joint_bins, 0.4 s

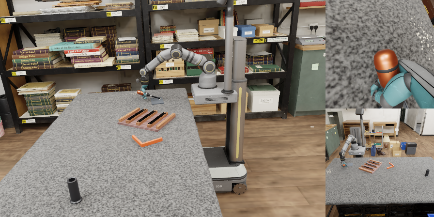R joints -10 55 -27 78 28 49 35, 554 -47 25, -24 50 -83, 44 -71 -55, 0, tips 12 28 101, 17 34 102, 4 36 101. Torso joints 512. Base. Camera 358 2042 743, 3 -93 -36, -100 -1 -6

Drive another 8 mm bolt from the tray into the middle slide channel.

128 125 128 133 128 126 127 0 128 128 128 128 128 128 128 128 128 128 128 128 128
